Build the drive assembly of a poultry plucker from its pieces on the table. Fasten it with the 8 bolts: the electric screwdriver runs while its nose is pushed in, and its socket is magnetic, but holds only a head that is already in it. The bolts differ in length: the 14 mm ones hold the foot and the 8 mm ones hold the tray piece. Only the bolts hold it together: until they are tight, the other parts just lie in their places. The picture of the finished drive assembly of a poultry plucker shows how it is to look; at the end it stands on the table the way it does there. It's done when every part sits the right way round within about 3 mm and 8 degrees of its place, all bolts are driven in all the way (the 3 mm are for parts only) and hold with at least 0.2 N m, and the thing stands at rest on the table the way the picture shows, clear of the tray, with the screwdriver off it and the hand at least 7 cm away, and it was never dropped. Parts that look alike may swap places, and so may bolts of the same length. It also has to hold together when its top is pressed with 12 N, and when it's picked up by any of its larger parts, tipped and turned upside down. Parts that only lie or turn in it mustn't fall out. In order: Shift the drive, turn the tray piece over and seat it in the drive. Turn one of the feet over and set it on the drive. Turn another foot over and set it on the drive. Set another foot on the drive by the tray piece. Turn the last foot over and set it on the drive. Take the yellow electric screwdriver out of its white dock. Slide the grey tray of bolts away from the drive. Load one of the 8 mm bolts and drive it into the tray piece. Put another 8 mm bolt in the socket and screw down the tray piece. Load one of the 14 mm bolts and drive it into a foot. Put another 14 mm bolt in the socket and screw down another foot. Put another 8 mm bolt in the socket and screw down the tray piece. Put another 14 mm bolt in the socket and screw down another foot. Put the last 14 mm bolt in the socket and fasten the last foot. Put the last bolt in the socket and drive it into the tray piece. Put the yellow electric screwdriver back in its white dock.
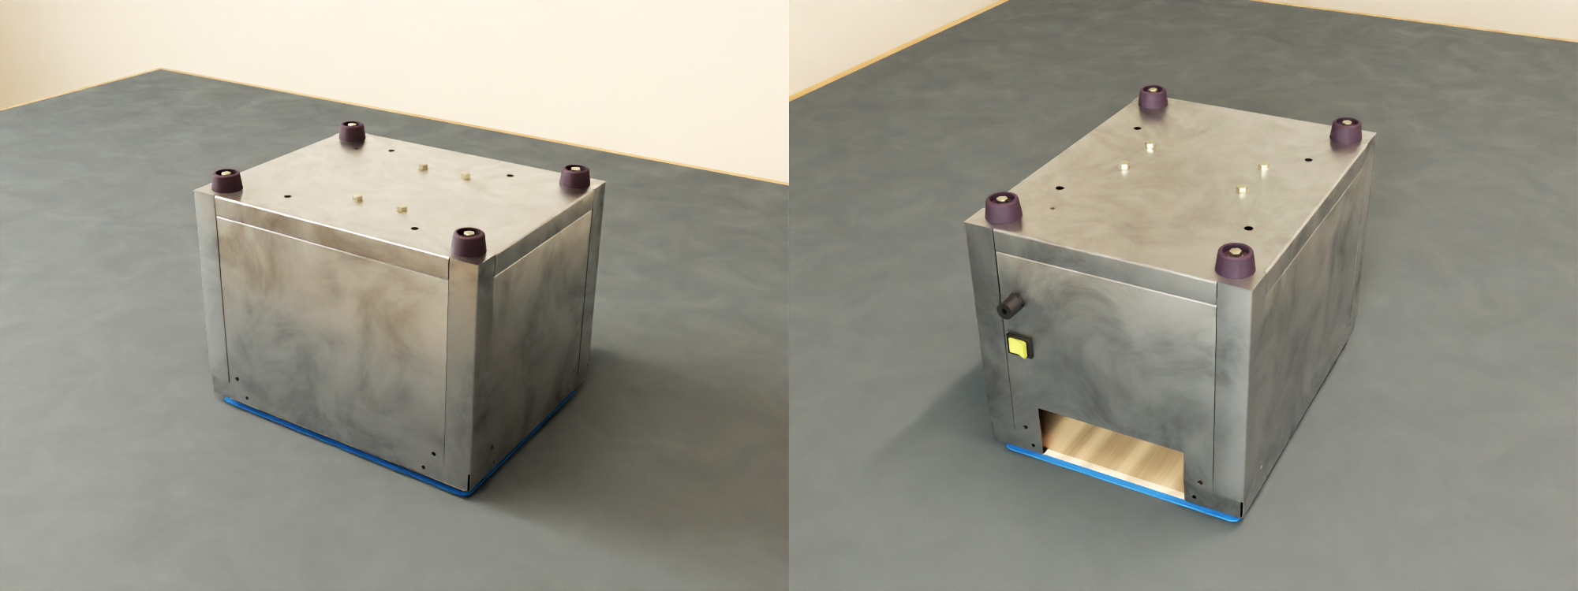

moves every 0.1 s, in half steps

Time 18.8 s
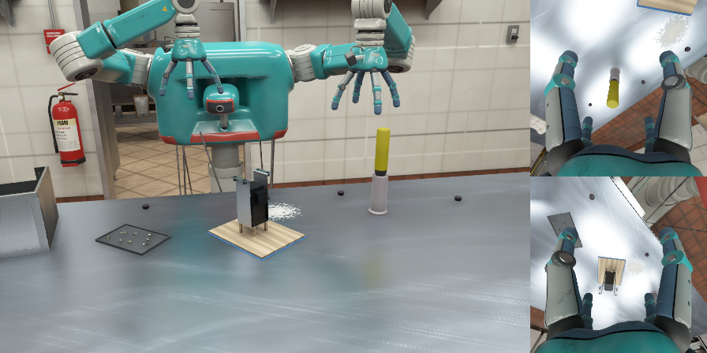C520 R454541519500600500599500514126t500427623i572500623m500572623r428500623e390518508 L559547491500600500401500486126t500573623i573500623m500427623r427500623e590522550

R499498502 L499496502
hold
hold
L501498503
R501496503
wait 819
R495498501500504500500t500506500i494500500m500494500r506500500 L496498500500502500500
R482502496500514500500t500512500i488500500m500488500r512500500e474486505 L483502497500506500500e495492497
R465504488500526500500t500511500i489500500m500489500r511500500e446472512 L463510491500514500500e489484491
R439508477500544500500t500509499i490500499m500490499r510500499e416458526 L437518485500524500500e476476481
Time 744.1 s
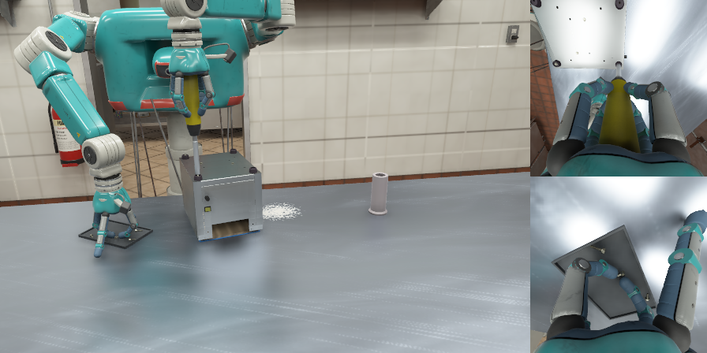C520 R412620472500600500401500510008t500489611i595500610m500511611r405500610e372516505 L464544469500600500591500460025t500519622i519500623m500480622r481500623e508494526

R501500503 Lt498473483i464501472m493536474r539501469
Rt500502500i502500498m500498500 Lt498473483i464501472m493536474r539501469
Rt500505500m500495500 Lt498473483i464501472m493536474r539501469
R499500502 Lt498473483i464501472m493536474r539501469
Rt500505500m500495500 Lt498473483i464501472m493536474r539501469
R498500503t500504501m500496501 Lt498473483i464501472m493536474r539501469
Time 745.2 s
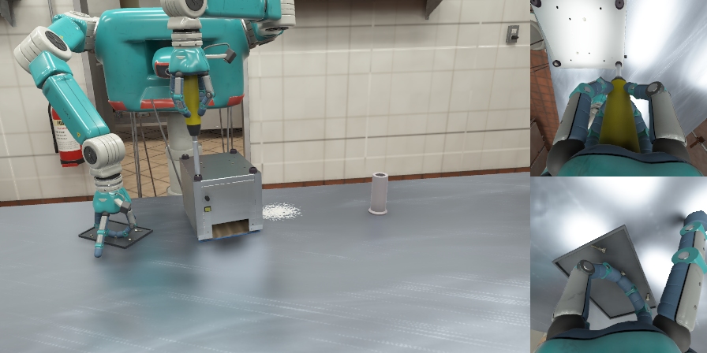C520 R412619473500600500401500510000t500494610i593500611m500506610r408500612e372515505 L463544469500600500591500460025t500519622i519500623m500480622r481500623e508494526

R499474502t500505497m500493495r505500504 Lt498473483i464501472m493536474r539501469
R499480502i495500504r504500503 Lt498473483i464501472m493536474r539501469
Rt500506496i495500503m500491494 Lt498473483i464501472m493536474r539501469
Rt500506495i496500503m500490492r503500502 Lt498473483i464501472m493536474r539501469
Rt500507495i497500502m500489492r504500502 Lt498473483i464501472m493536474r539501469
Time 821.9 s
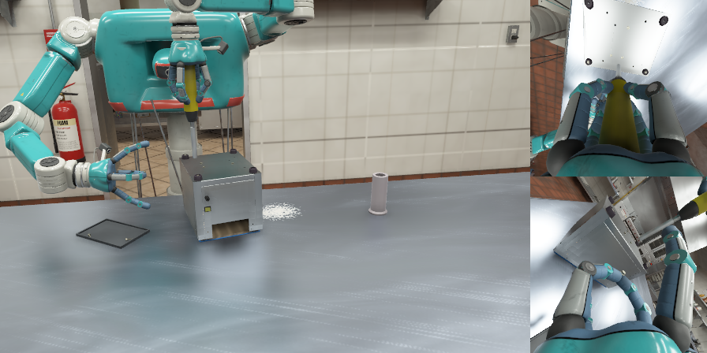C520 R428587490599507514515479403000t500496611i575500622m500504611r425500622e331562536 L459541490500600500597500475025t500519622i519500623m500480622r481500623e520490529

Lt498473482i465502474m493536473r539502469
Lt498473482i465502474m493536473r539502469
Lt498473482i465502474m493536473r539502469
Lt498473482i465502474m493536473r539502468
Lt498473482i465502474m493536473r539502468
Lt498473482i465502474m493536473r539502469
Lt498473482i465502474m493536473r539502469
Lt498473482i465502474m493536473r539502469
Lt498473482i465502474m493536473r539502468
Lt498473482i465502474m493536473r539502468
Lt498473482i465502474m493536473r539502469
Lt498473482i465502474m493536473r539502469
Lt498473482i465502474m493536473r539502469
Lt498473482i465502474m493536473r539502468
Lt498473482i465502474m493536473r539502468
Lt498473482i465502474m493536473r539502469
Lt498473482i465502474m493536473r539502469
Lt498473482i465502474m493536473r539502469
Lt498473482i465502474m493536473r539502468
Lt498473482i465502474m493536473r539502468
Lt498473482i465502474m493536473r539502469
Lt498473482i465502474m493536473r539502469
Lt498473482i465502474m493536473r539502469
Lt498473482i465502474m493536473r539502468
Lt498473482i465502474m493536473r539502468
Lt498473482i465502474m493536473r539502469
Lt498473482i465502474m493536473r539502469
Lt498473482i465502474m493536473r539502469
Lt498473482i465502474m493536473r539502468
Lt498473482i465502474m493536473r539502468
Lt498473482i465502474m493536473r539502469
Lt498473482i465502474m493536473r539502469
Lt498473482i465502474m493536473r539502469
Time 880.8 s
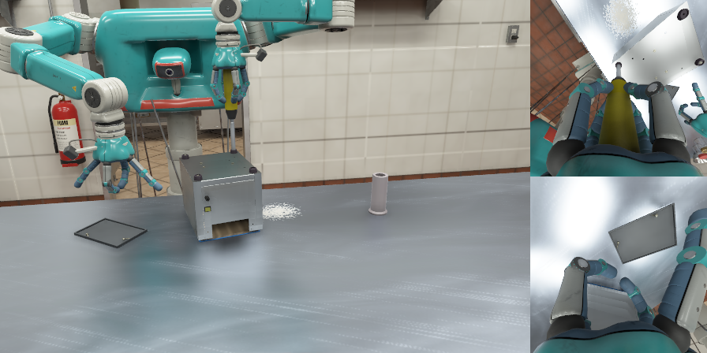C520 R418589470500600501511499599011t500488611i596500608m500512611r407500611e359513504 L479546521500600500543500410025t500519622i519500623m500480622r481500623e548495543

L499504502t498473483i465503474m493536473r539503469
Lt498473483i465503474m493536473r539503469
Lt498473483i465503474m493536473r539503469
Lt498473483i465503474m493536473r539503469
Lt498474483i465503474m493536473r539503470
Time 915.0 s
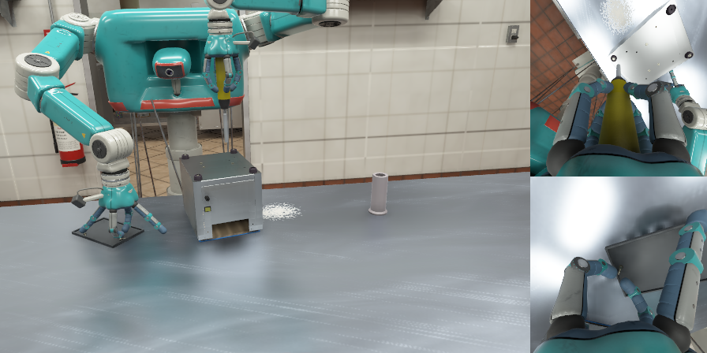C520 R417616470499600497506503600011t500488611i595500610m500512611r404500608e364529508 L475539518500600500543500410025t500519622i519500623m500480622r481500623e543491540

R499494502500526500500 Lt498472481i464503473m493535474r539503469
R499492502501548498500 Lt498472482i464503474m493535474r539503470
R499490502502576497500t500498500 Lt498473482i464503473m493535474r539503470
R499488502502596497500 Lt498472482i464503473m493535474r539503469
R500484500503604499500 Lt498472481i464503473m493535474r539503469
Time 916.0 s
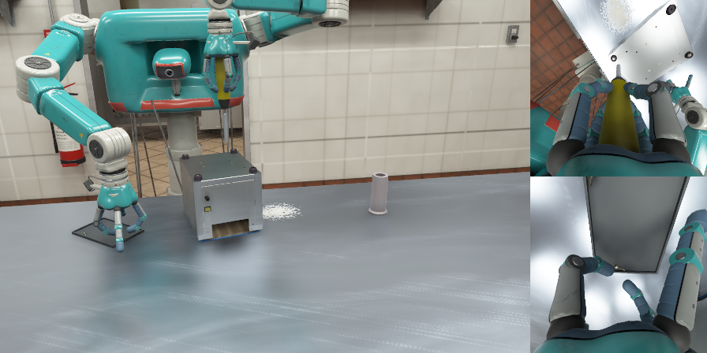C520 R417616469499600501596500527021t500483611i595500610m500517611r404500608e365531508 L475539518500600500543500410025t500519622i519500623m500480622r481500623e543492540

R501516503 Lt498472481i464503473m493535474r539503469
R497510501500500500500 Lt498472482i464503473m493535474r539503470
R497504501 Lt498473482i464503473m493535474r539503470
R496500502 Lt498472482i464503473m493535474r539503469
R493498500m500501501 Lt498472481i464503473m493535474r539503469
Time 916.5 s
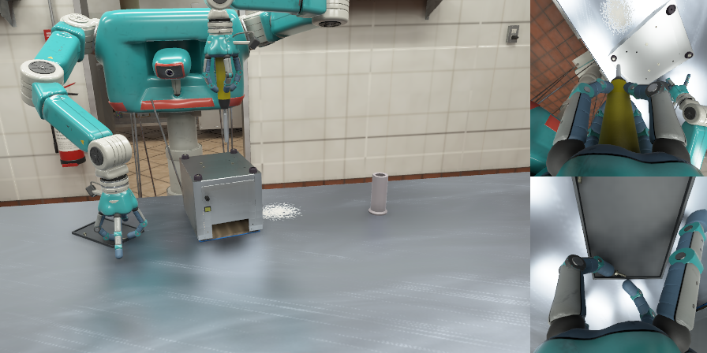C520 R417619469500600501597500524021t500483611i595500610m500517610r404500608e366533509 L475539518500600500543500410025t500519622i519500623m500480622r481500623e543492540

R488496500 Lt498472481i464503473m493535474r539503469
R490496501 Lt498472482i464503473m493535474r539503470
R491496499 Lt498473482i464503473m493535474r539503470
R489494498m500501501 Lt498472482i464503473m493535474r539503469
R488494500 Lt498472481i464503473m493535474r539503469
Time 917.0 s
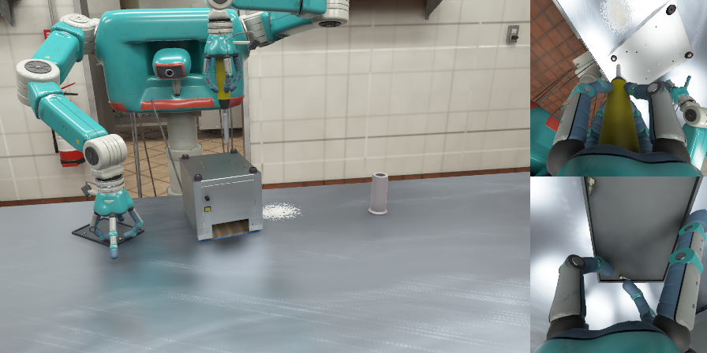C520 R414619468500600501597500524022t500483611i595500610m500518611r404500608e363533509 L475539518500600500543500410025t500519622i519500623m500480622r481500623e543492540

R488494500 Lt498472481i464503473m493535474r539503469
R489496498 Lt498472482i464503473m493535474r539503470
R492496498m500499500 Lt498473482i464503473m493535474r539503470
R494492499 Lt498472482i464503473m493535474r539503469
R495488501 Lt498472481i464503473m493535474r539503469
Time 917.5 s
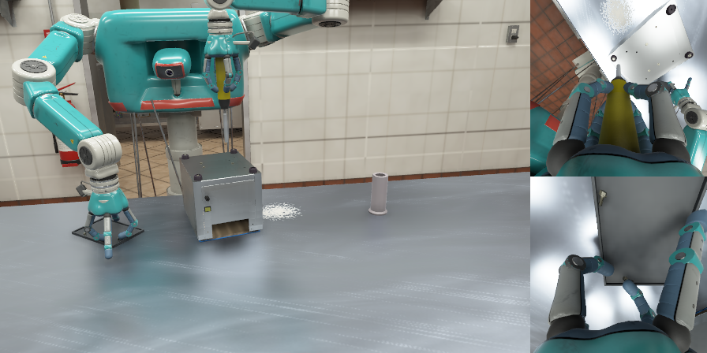C520 R411618468500600501597500524022t500483611i595500610m500518612r404500608e361532509 L475539518500600500543500410025t500519622i519500623m500480622r481500623e543492540

R498480503 Lt498472481i464503473m493535474r539503469
R501474503 Lt498472482i464503473m493535474r539503470
R503474502 Lt498473482i464503473m493535474r539503470
R502480501 Lt498472482i464503473m493535474r539503469
R501486503 Lt498472481i464503473m493535474r539503469
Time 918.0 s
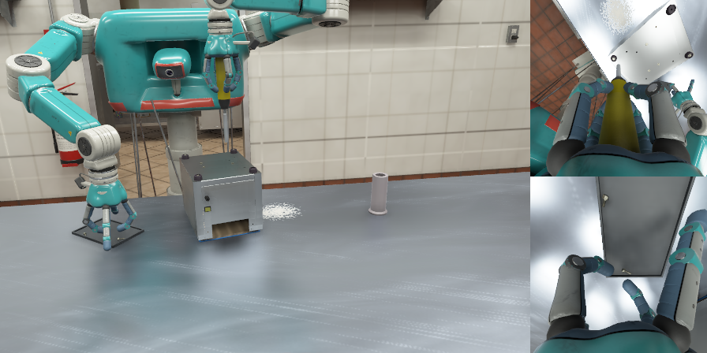C520 R411613468500600501597500524021t500483611i595500610m500517611r404500608e359529508 L475539518500600500543500410025t500519622i519500623m500480622r481500623e543492540

Lt498472481i464503473m493535474r539503469
Lt498472482i464503473m493535474r539503470
Lt498473482i464503473m493535474r539503470
Lt498472482i464503473m493535474r539503469
Lt498472481i464503473m493535474r539503469
Lt498472481i464503473m493535474r539503469
Lt498472482i464503473m493535474r539503470
Lt498473482i464503473m493535474r539503470
Lt498472482i464503473m493535474r539503469
Lt498472481i464503473m493535474r539503469
Lt498472481i464503473m493535474r539503469
Lt498472482i464503473m493535474r539503470
Lt498473482i464503473m493535474r539503470
Lt498472482i464503473m493535474r539503469
Lt498472481i464503473m493535474r539503469
Lt498472481i464503473m493535474r539503469
Lt498472482i464503473m493535474r539503470
Lt498473482i464503473m493535474r539503470
Lt498472482i464503473m493535474r539503470
Lt498472481i464503473m493535474r539503469
Lt498472481i464503473m493535474r539503469
Lt498472482i464503473m493535474r539503470
Lt498473482i464503473m493535474r539503470
Lt498472482i464503473m493535474r539503470
Lt498472481i464503473m493535474r539503469
Lt498472481i464503473m493535474r539503469
Lt498472482i464503473m493535474r539503470
Lt498473482i464503473m493535474r539503470
Lt498472482i464503473m493535474r539503470
Lt498472481i464503473m493535474r539503469
Lt498472481i464503473m493535474r539503469
Lt498472482i464503473m493535474r539503470
Lt498473482i464503473m493535474r539503470
Lt498472482i464503473m493535474r539503470
Lt498472481i464503473m493535474r539503469
Lt498472481i464503473m493535474r539503469
Lt498472482i464503473m493535474r539503470
Lt498473482i464503473m493535474r539503470
Lt498472482i464503473m493535474r539503470
Lt498472481i464503473m493535474r539503469
Lt498472481i464503473m493535474r539503469
Lt498472482i464503473m493535474r539503470
Lt498473482i464503473m493535474r539503470
Lt498472482i464503473m493535474r539503470
Lt498472481i464503473m493535474r539503469
Lt498472481i464503473m493535474r539503469
Lt498472482i464503473m493535474r539503470
R499498502500498500500t500504500m500495500 Lt498473482i464503473m493535474r539503470
R501498503498486499500t500505500 Lt498472482i464503473m493535474r539503470
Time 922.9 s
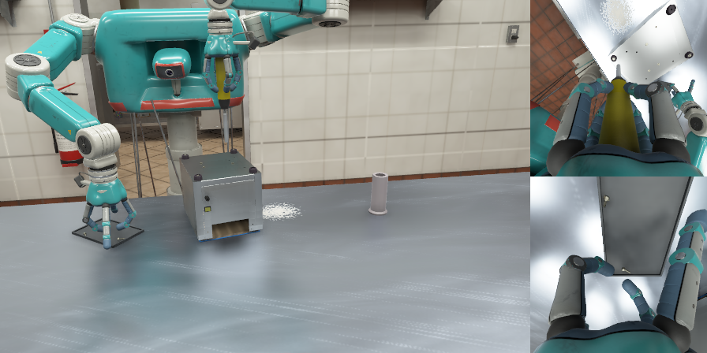C520 R411613468500600501597500526018t500484611i595500610m500515612r404500608e359529507 L475539518500600500543500410025t500519622i519500623m500480622r481500623e543492540

R503500502497472501500t500501500m500499499e505494499 Lt498472481i464503473m493535474r539503469
R505502503496450502500t500503498i500500499m500495497r501500501 Lt498472481i464503473m493535474r539503469
R510504504493430503500t500505496i498500502m500491494r504500504 Lt498472482i464503473m493535474r539503470
R510508506493418503500t500509495i496500504m500487492r505500504 Lt498473482i464503473m493535474r539503470
R510508506492412505500i495500504r506500505 Lt498472482i464503473m493535474r539503470
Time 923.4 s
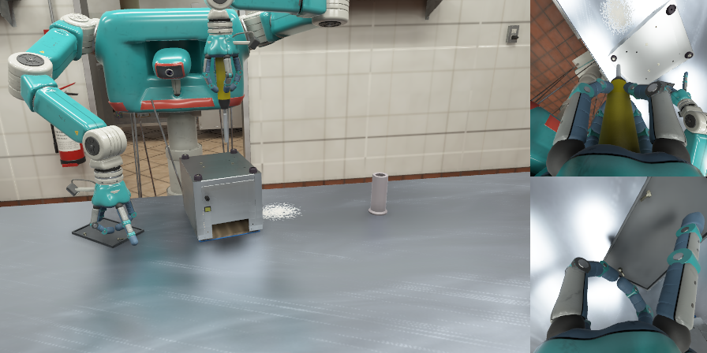C520 R414615468499600496566504575000t500492607i592500613m500505605r408500612e360529507 L475539518500600500543500410025t500519622i519500623m500480622r481500623e543492540

R510506506494414506500t500497503i504500497m500506504r497500497e508496498 Lt498472481i464503473m493535474r539503469
R509506505494422506500r493500494 Lt498472481i464503473m493535474r539503469e501494503
R506504506494440506500 Lt498472482i464503473m493535474r539503470
R502500504495460504500 Lt498472482i464503473m493535474r539503470
R502498501499480502500r498500498 Lt498472482i464503473m493535474r539503470
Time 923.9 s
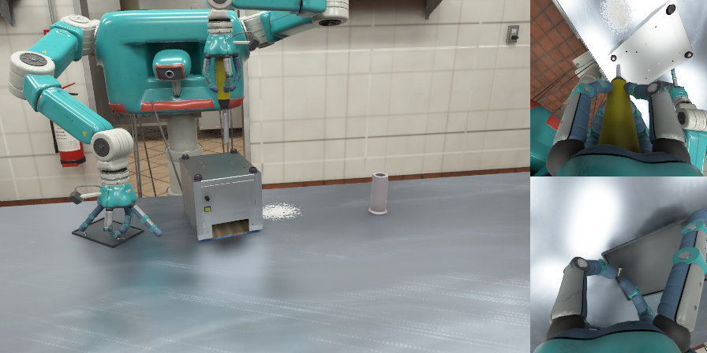C520 R415617469498599490515510598011t500488611i596500609m500512610r404500608e361528507 L475539518500600500543500410025t500519622i519500623m500480622r481500623e543491540

R501498503 Lt498472482i464503473m493535474r539503469
R501498503500500500500 Lt498472482i464503473m493535474r539503469
Lt498472482i464503473m493535474r539503470
Lt498472482i464503473m493535474r539503470
Lt498472482i464503473m493535474r539503470
Lt498472482i464503473m493535474r539503469
Lt498472482i464503473m493535474r539503469
Lt498472482i464503473m493535474r539503470
Lt498472482i464503473m493535474r539503470
Lt498472482i464503473m493535474r539503470
R499496502 Lt498472482i464503473m493535474r539503469
Lt498472482i464503473m493535474r539503469
Lt498472482i464503473m493535474r539503470
Lt498472482i464503473m493535474r539503470
Lt498472482i464503473m493535474r539503470
Lt498472482i464503473m493535474r539503469
Lt498472482i464503473m493535474r539503469
Lt498472482i464503473m493535474r539503470
Lt498472482i464503473m493535474r539503470
Lt498472482i464503473m493535474r539503470
Lt498472482i464503473m493535474r539503469
Lt498472482i464503473m493535474r539503469
Lt498472482i464503473m493535474r539503470
Lt498472482i464503473m493535474r539503470
Lt498472482i464503473m493535474r539503470
Lt498472482i464503473m493535474r539503469
Lt498472482i464503473m493535474r539503469
Lt498472482i464503473m493535474r539503470
Lt498472482i464503473m493535474r539503470
Lt498472482i464503473m493535474r539503470
Lt498472482i464503473m493535474r539503470
Lt498472482i464503473m493535474r539503469
Lt498472482i464503473m493535474r539503469
Lt498472482i464503473m493535474r539503470
Lt498472482i464503473m493535474r539503470
Lt498472482i464503473m493535474r539503470
R501498503 Lt498472482i464503473m493535474r539503470
R501504503 Lt498472482i464503473m493535474r539503470
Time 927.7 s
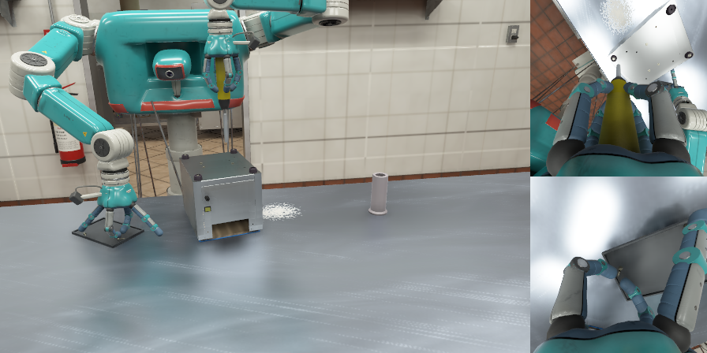C520 R416617469498599490515510598011t500488611i596500609m500512611r404500608e362528507 L475539518500600500543500410025t500519622i519500623m500480622r481500623e543491540

R501510503 Lt498472482i464503473m493535474r539503470
R501510503 Lt498472482i464503473m493535474r539503470
R502508501 Lt498472482i464503473m493535474r539503470
R501506503 Lt498472482i464503473m493535474r539503470
Lt498472482i464503473m493535474r539503470
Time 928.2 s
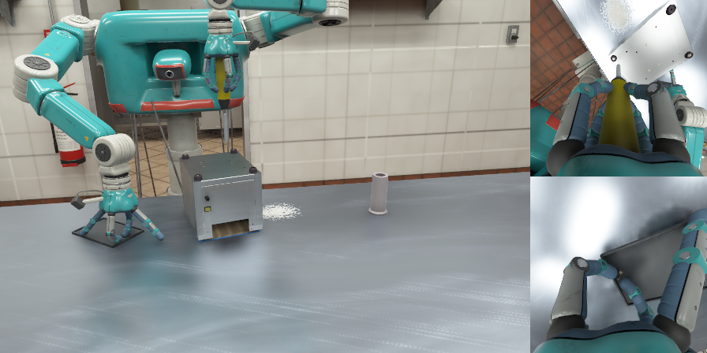C520 R416620469498599490515510598011t500488610i596500609m500512611r404500608e363530508 L475539518500600500543500410025t500519622i519500623m500480622r481500623e543491540

R500502504t500500501 Lt498472482i464503473m493535474r539503470
Lt498472482i464503473m493535474r539503470
Rt500503502m500496501 Lt498472481i464503472m493535474r539503469
R498498503t500503502 Lt498472481i464503472m493535474r539503469
Rt500503501m500495500 Lt498472482i464503473m493535474r539503470
Rt500504501m500495500 Lt498473482i464503473m493535474r539503470
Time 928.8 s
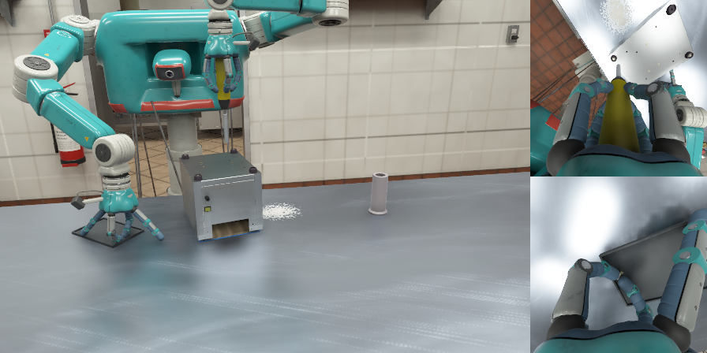C520 R416620470498599490515510598003t500492611i596500609m500508611r404500608e363530508 L475539518500600500543500410025t500519622i519500623m500480622r481500623e543491540

Rt500505500m500495500 Lt498473482i464503473m493535474r539503470
Rt500505500m500495500 Lt498472481i464503473m493535474r539503469
Rt500502498i499500501m500496497r501500501 Lt498472481i464503473m493535474r539503469
Rt500502497i497500503m500495495r504500504 Lt498472482i464503473m493535474r539503470
R499494502i496500504r505500504 Lt498473482i464503473m493535474r539503470
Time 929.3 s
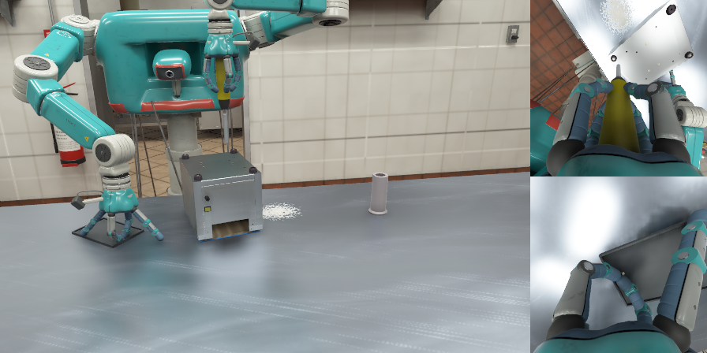C520 R416620470498600490515510598000t500494611i596500609m500506611r405500610e363530508 L475539518500600500543500410025t500519622i519500623m500480622r481500623e543491540

R500482500t500503497r505500504 Lt498472482i464503473m493535474r539503470
R502474501t500505497i496500503m500493496r504500503 Lt498472481i464503473m493535474r539503469
R502472501t500505496i497500503m500492495r505500504 Lt498472481i464503473m493535474r539503469
R502478501t500506496i496500503m500492494r505500504 Lt498472482i464503473m493535474r539503470
Rt500507495i495500504m500491493r506500504 Lt498473482i464503473m493535474r539503470
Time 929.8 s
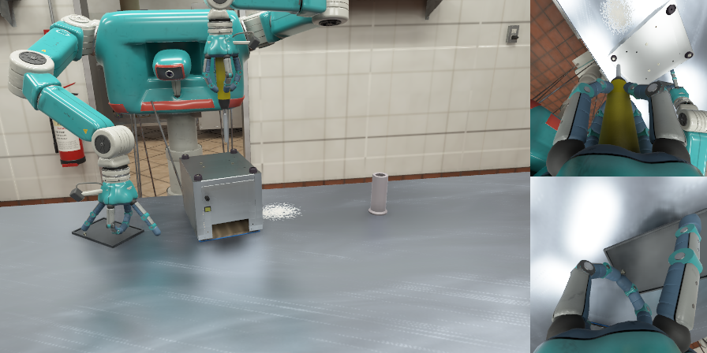C520 R416615469498599490515510598000t500494611i590500614m500505611r412500615e361527507 L475539518500600500543500410025t500519622i519500623m500480622r481500623e543491540

R499494502t500507494m500490492r503500502 Lt498472482i464503473m493535474r539503470
Rt500508494i496500503m500489492r502500501 Lt498472481i464503472m493535474r539503469
Rt500508493i499500501m500488490r503500502 Lt498472481i464503473m493535474r539503469
R499498502t500509493i499500501r504500502 Lt498472482i464503473m493535474r539503470
Rm500487490r505500503 Lt498473482i464503473m493535474r539503470
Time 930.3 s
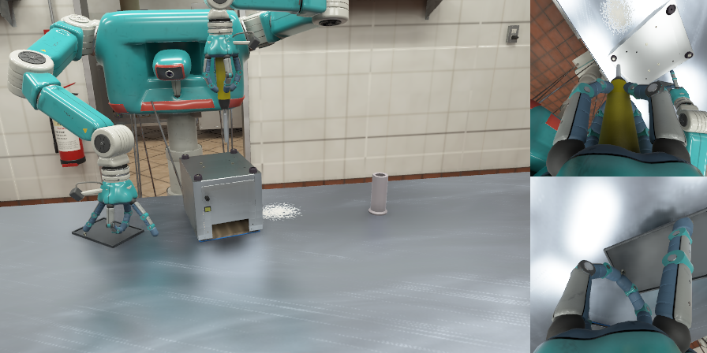C520 R416615469498599490515510598000t500495611i586500617m500506611r418500619e361527507 L475539518500600500543500410025t500519622i519500623m500480622r481500623e543491540

Ri499500501 Lt498472482i464503473m493535474r539503470
Rr504500502 Lt498472481i464503472m493535474r539503469
Lt498472481i464503472m493535474r539503469
Lt498472482i464503473m493535474r539503470
Rr502500501 Lt498473482i464503473m493535474r539503470
Rr502500501 Lt498472482i464503473m493535474r539503470
Lt498472481i464503472m493535474r539503469
Lt498472481i464503472m493535474r539503469
Lt498472482i464503473m493535474r539503470
Rt500509492r501500500 Lt498473482i464503473m493535474r539503470
Lt498472482i464503473m493535474r539503470
Lt498472481i464503472m493535474r539503469
Lt498472481i464503472m493535474r539503469
Lt498472482i464503473m493535474r539503470
Lt498473482i464503473m493535474r539503470
Lt498472482i464503473m493535474r539503470
Lt498472481i464503472m493535474r539503469
Lt498472481i464503472m493535474r539503469
Lt498472482i464503473m493535474r539503470
Lt498473482i464503473m493535474r539503470
Lt498472482i464503473m493535474r539503470
Lt498472481i464503472m493535474r539503469
Lt498472481i464503472m493535474r539503469
Lt498472482i464503473m493535474r539503470
Lt498473482i464503473m493535474r539503470
Lt498472482i464503473m493535474r539503470
Lt498472481i464503472m493535474r539503469
Lt498472481i464503472m493535474r539503469
Lt498472482i464503473m493535474r539503470
Lt498473482i464503473m493535474r539503470
Lt498472482i464503473m493535474r539503470
Lt498472481i464503472m493535474r539503469
Lt498472481i464503472m493535474r539503469
Lt498472482i464503473m493535474r539503470
Lt498473482i464503473m493535474r539503470
Lt498472482i464503473m493535474r539503470
Lt498472481i464503472m493535474r539503469
R501492503501502498500 Lt498472481i464503472m493535474r539503469
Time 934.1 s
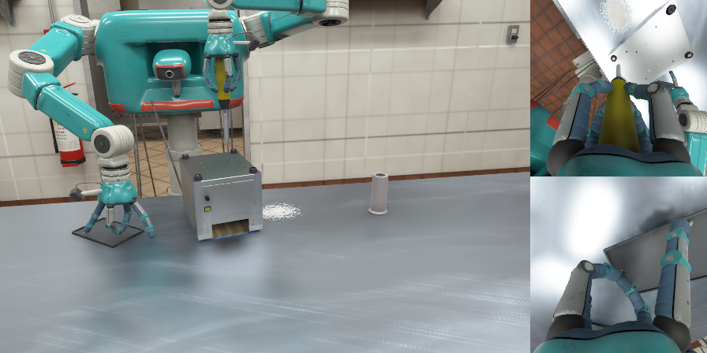C520 R416615469498599490515510598000t500495612i584500618m500505611r425500622e361527507 L475539518500600500543500410025t500519622i519500623m500480622r481500623e543491540

R501486503500506496500 Lt498472482i464503473m493535474r539503470
R501476505503518488500 Lt498473482i464503473m493535474r539503470
R502470508505532477500 Lt498472482i464503473m493535474r539503470
R503468511511548467500 Lt498472481i464503472m493535474r539503469
R503468514516558458500e435500507 Lt498472481i464503472m493535474r539503469
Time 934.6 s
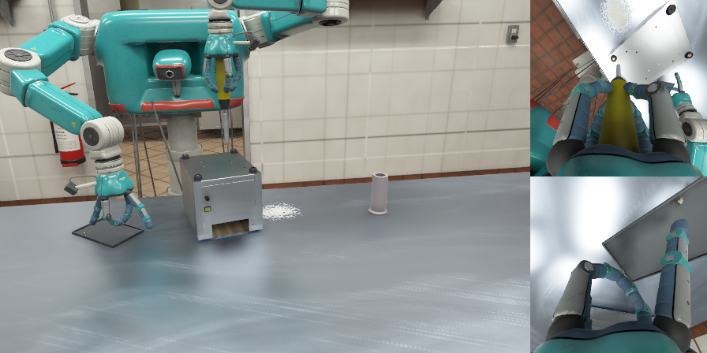C520 R417609471512599493538501592000t500495612i584500618m500505611r425500622e352526507 L475539518500600500543500410025t500519622i519500623m500480622r481500623e543491540

R504468516522564457500m500488490 Lt498472482i464503473m493535474r539503470
R504470516527566456500 Lt498473482i464503473m493535474r539503470
R504470516533564457500 Lt498472482i464503473m493535474r539503470
R502470515538560457500 Lt498472481i464503472m493535474r539503469
R505470515542556458500 Lt498472481i464503472m493535474r539503469
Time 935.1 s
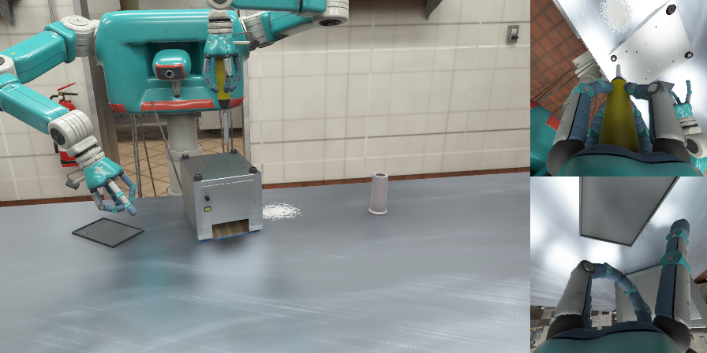C520 R419602474545589500574463556000t500495612i584500618m500505611r425500622e335530512 L475539518500600500543500410025t500519622i519500623m500480622r481500623e543491540

R505470515546554460500 Lt498472482i464503473m493535474r539503470
R505468515552552461500 Lt498473482i464503473m493535474r539503470
R507470516556548462500e469532528 Lt498472482i464503473m493535474r539503470
R507472516561544462500 Lt498472481i464503472m493535474r539503469
R507474516562540463500 Lt498472481i464503472m493535474r539503469
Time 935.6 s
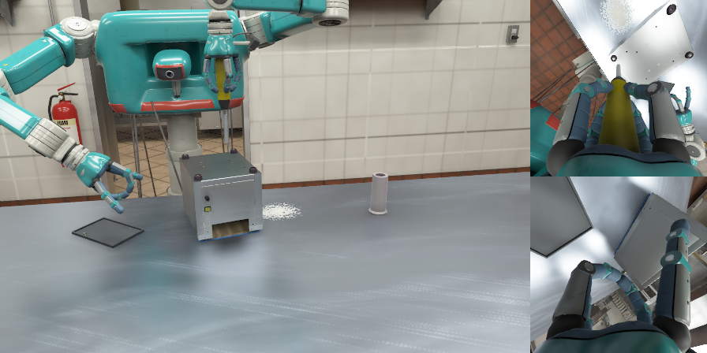C520 R421593478579561507562423484000t500495612i584500618m500505611r425500622e326539520 L475539518500600500543500410025t500519622i519500623m500480622r481500623e543491540

R509478520566534465500 Lt498472481i464503472m493535474r539503469
R511482523569530465500 Lt498473482i464503473m493535474r539503470
R514488527572524467500 Lt498473482i464503473m493535474r539503470
R516490528574518468500 Lt498472481i464503472m493535474r539503469
R516490528571514468500e524566541 Lt498472481i464503472m493535474r539503469
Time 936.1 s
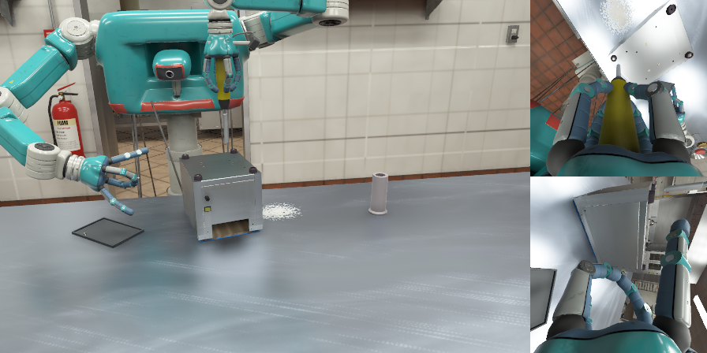C520 R425589485596526513526441424000t500495612i584500618m500505611r425500622e327553528 L475539518500600500543500410025t500519622i519500623m500480622r481500623e543491540

R514492527570510470500e533574550 Lt498472481i464503472m493535474r539503469
R511494523560506475500e534562544 Lt498473482i464503473m493535474r539503470
R510494518544502482500 Lt498473482i464503473m493535474r539503470
R505494510525500490500e516524519 Lt498472481i464503472m493535474r539503469
R501496505 Lt498472481i464503472m493535474r539503469
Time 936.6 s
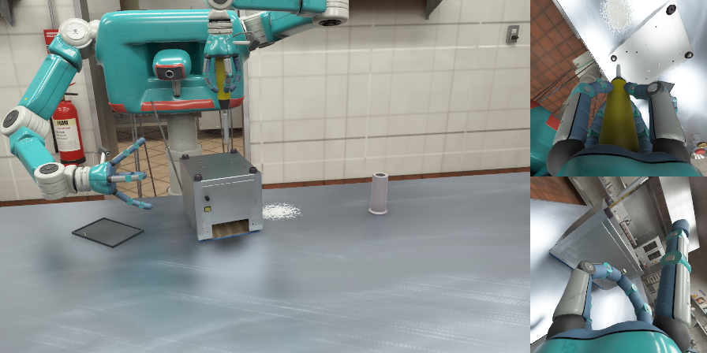C520 R428587489599500514514478403000t500495612i584500618m500505611r425500622e334567538 L475539518500600500543500410025t500519622i519500623m500480622r481500623e543491540

Lt498472481i464503472m493535474r539503469
Lt498473482i464503473m493535474r539503470
Lt498473482i464503473m493535474r539503470
Lt498472481i464503472m493535474r539503469
Lt498472481i464503472m493535474r539503469
Lt498472481i464503472m493535474r539503469
Lt498473482i464503473m493535474r539503470
Lt498473482i464503473m493535474r539503470
Lt498472481i464503472m493535474r539503469
Lt498472481i464503472m493535474r539503469
Lt498472481i464503472m493535474r539503469
Lt498473482i464503473m493535474r539503470
Lt498473482i464503473m493535474r539503470
Lt498472481i464503472m493535474r539503469
Lt498472481i464503472m493535474r539503469
Lt498472481i464503472m493535474r539503469
Lt498473482i464503473m493535474r539503470
Lt498473482i464503472m493535474r539503470
Lt498472481i464503472m493535474r539503469
Lt498472481i464503472m493535474r539503469
Lt498472481i464503472m493535474r539503469
Lt498473482i464503472m493535474r539503470
Lt498473482i464503472m493535474r539503470
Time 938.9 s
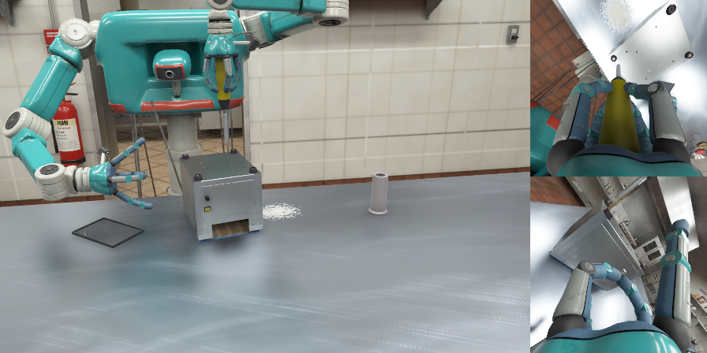C520 R428587490599499514514479403000t500495612i584500618m500505611r425500622e334567538 L475539518500600500543500410025t500519622i519500623m500480622r481500623e543491540

Lt498472481i464503472m493535474r539503469
Lt498472481i464503472m493535474r539503469
Lt498472481i464503472m493535474r539503469
Lt498473482i464503472m493535474r539503470
Lt498473482i464503472m493535474r539503470
Lt498472481i464503472m493535474r539503469
Lt498472481i464503472m493535474r539503469
L495494497500496500500t498472481i464503472m493535474r539503469
L482494487500486500500t498473482i464503472m493535474r539503470
L463494473500474500500t498473482i464503472m493535474r539503470
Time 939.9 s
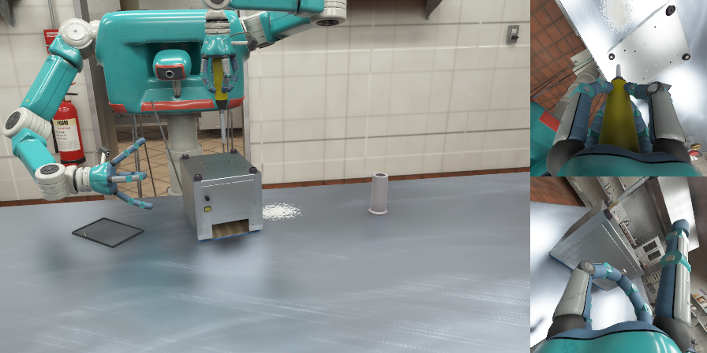C520 R428587490599499514514479403000t500495612i584500618m500505611r425500622e334567538 L473539516500600501549500413025t500519622i519500623m500480622r481500623e542491539

L443496456500458500500t498472481i464503472m493535474r539503469
L429496443500446500500t499472481i464503472m493535474r539503469
L422498436498440499500t498472481i464503472m493535474r539503470
L419498434497438501500t498473482i464503472m493535474r539503470
L417498433499438502500t498472482i464503472m493535474r539503470
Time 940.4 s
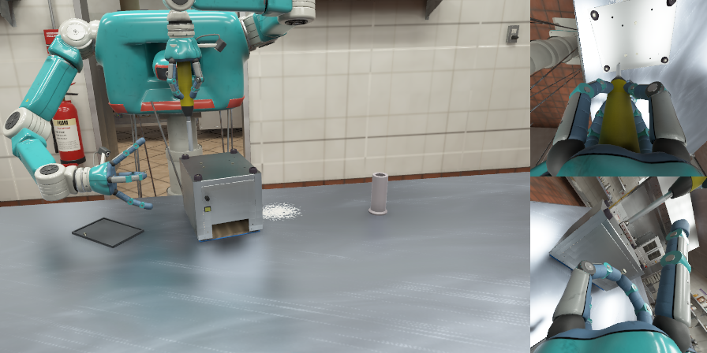C520 R428587490599499514514479403000t500495612i584500618m500505611r425500622e334567538 L452540500500600501586500449025t500519622i519500623m500480622r481500623e521490529

L418498438499446502500t498472481i464503472m493535474r539503469
L422504452498458499500t498472481i464503472m493535474r539503469
L426510471498472499500t498472481i464503472m493535474r539503469
L433516487499486502500t498472482i464503473m493535474r539503470
L445518497t498472482i464503473m493535474r539503470
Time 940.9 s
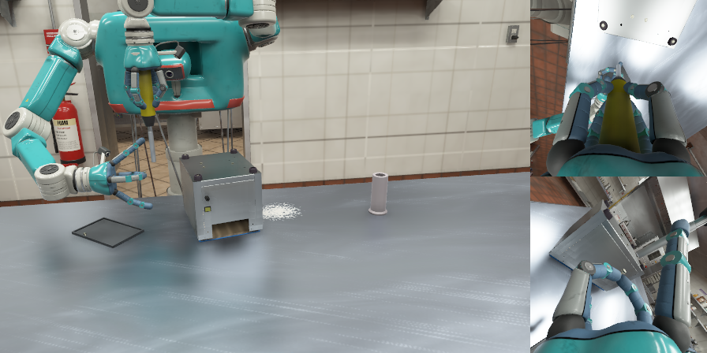C520 R428587490599499514514479403000t500495612i584500618m500505611r425500622e334567538 L432544490500600501597500476025t500519622i519500623m500480622r481500623e497492526

L463518503t498472481i464503472m493535474r539503469
L476512504t498472481i464503472m493535474r539503469
L486506503t498472481i464503472m493535474r539503469
R501494503 L493500503t498472481i464503472m493535474r539503469
Lt498473481i464503472m493535474r539503469
